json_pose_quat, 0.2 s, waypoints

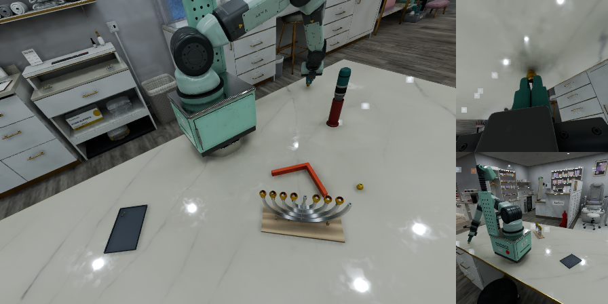R -69 587 800, -39 35 -85, -67 -74 0, 6. Camera 637 -253 1330, -67 29 -68, 51 84 -15
{"arm": {"position": [-0.069, 0.587, 0.800], "rotation": [0.096, -0.898, 0.348, 0.252], "gripper": 0.006}}

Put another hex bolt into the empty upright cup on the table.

{"arm": {"position": [-0.070, 0.587, 0.791], "gripper": 0.004}}
